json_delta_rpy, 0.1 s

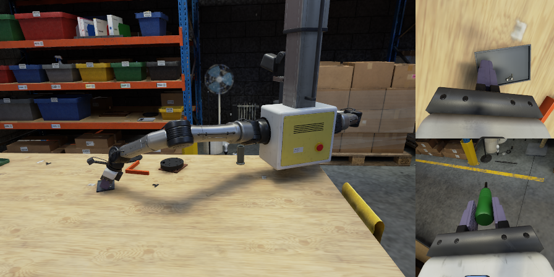R 612 -311 146, 89 8 -44, 8 -100 -1, 30. L 135 904 23, 15 49 -86, 97 -26 2, 0. Base. Camera -1036 749 583, 91 -27 -31, -29 -96 -3

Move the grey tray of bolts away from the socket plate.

{"right": {"grip": 0.00}, "left": {"position": {"x": 0.6, "y": 0.2, "z": 3.5}}}
